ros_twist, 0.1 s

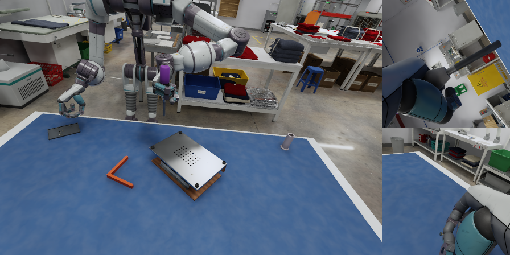R 570 -174 880, 30 20 -93, 57 -82 0, 0, tips 24 50 133, 28 65 135, 9 54 83. L 696 357 1134, 66 75 -6, -75 66 -3, 0, tips 48 -74 129, 29 -47 86, 8 -47 84. Base. Camera 1327 406 1461, -80 2 -60, -5 99 10

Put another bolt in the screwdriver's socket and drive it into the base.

right_twist: {linear: {x: 0.077, y: 0.148, z: 0.099}, angular: {x: 0.52, y: -0.50, z: 0.76}}
right_gripper: {position: 0.000}
right_thumb: {thumb_x: 0.000, thumb_y: 0.000, thumb_z: 0.000}
right_index: {index_x: 0.000, index_y: 0.000, index_z: 0.000}
right_middle: {middle_x: 0.000, middle_y: 0.000, middle_z: 0.000}
left_twist: {linear: {x: 0.040, y: -0.144, z: 0.092}, angular: {x: 0.00, y: -0.03, z: -0.11}}
left_gripper: {position: 0.000}
left_thumb: {thumb_x: 0.000, thumb_y: 0.000, thumb_z: 0.000}
left_index: {index_x: 0.000, index_y: 0.000, index_z: 0.000}
left_middle: {middle_x: 0.000, middle_y: 0.000, middle_z: 0.000}
cmd_vel: {linear: {x: 0.000, y: 0.000}, angular: {z: 0.00}}
